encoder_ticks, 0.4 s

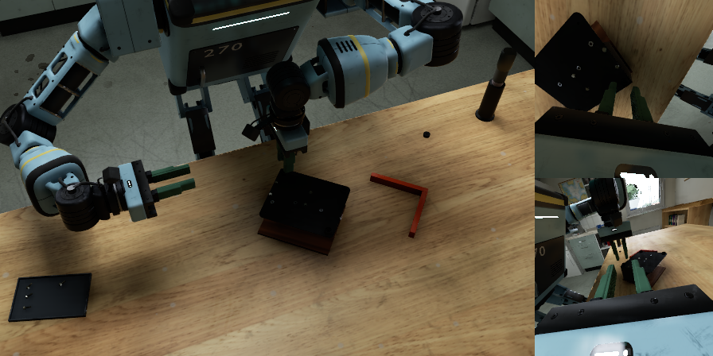R joints 41 54 -10 107 -38 70 -78, 430 -228 178, 0 100 0, 100 0 0, 29. L joints 127 13 -96 108 -86 83 5, 408 -11 117, 0 -1 -100, -100 0 0, 26. Torso joints 355. Camera 1156 -320 1022, -61 22 -77, 35 94 -1
2510,2663,1933,3271,1616,2843,1165,29,3490,2195,952,3277,1070,2994,2101,26,355

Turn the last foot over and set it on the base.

2510,2662,1933,3271,1616,2843,1163,29,3492,2318,949,3388,1060,2998,2088,26,355
